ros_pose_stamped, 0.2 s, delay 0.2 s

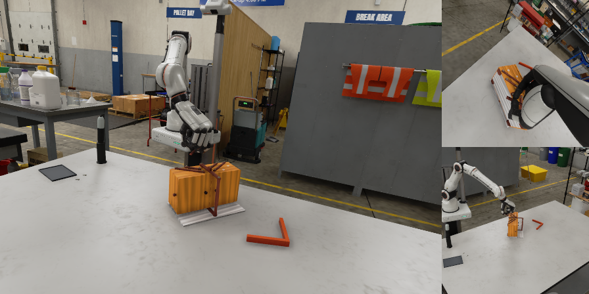R 465 455 192, 2 -13 -99, -21 97 -13, 0, tips 24 54 155, 27 77 157, 9 62 96, -14 58 85, -30 57 77. Base. Camera 1172 1024 503, -81 -51 -30, -56 82 10
pose: {position: {x: 0.4651, y: 0.4552, z: 0.1918}, orientation: {x: -0.107, y: 0.992, z: -0.064, w: 0.001}}
gripper: {position: 0.0000}
thumb: {thumb_x: 0.0245, thumb_y: 0.0540, thumb_z: 0.1549}
index: {index_x: 0.0267, index_y: 0.0769, index_z: 0.1574}
middle: {middle_x: 0.0094, middle_y: 0.0620, middle_z: 0.0958}
ring: {ring_x: -0.0143, ring_y: 0.0584, ring_z: 0.0853}
little: {little_x: -0.0303, little_y: 0.0569, little_z: 0.0773}
base: {forward: 0.0000, left: 0.0000, turn_left: 0.000}

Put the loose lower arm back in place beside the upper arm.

pose: {position: {x: 0.4234, y: 0.5301, z: 0.1845}, orientation: {x: -0.086, y: 0.994, z: -0.065, w: 0.009}}
thumb: {thumb_x: 0.0251, thumb_y: 0.0577, thumb_z: 0.1529}
index: {index_x: 0.0271, index_y: 0.0740, index_z: 0.1559}
middle: {middle_x: 0.0094, middle_y: 0.0620, middle_z: 0.0957}
ring: {ring_x: -0.0145, ring_y: 0.0588, ring_z: 0.0855}
little: {little_x: -0.0299, little_y: 0.0568, little_z: 0.0773}
base: {forward: 0.0000, left: -0.0001, turn_left: 0.000}
